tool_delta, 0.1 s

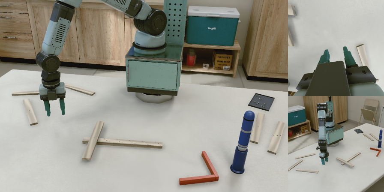R -359 614 992, 0 100 0, -98 0 -21, 47. Camera 682, 1 47 88, 100 -1 0

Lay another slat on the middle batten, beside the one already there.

R459540503500500491497
